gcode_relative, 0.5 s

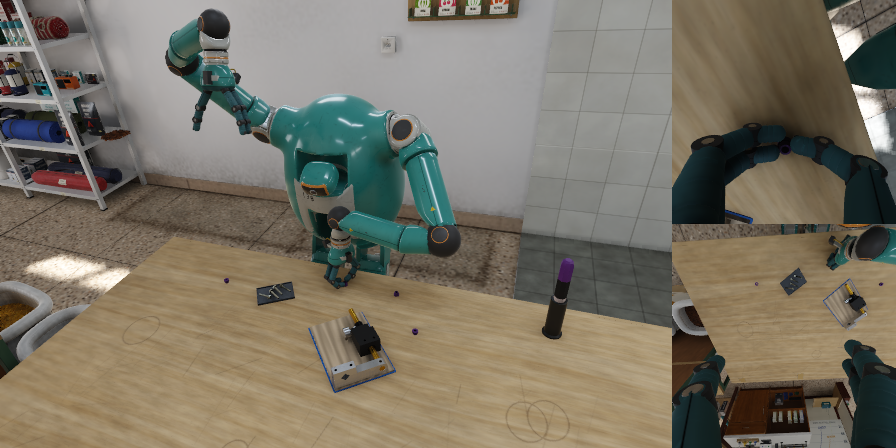R 344 -160 542, 26 0 -96, 0 100 0, 126, tips 0 -75 146, 12 74 147, -12 74 147. L 232 83 4, 4 -2 -100, -86 50 -4, 7, tips 0 15 130, 12 -7 130, -12 -12 131. Base. Camera 1221 555 906, -77 -37 -53, -38 92 -9

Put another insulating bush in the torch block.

T2 G91 G1 X-0.3 Y0.2 Z12.5 A0.0 B0.0 C0.0 S0.0
